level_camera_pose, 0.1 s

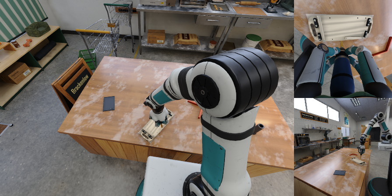R 89 730 401, 20 98 11, 98 -18 -11, 28, tips 0 -26 145, 21 -7 145, 11 16 146, -13 16 146, -23 -9 146. Base. Camera 900, 0 78 62, 100 0 0
R522683350520598511598482489028t500500500i500500500m500500500r500500500l500500500 B500500500

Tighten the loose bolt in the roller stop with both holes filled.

R517681341508600505599492490013t498531479i463508471m480469472r523469471l539512469
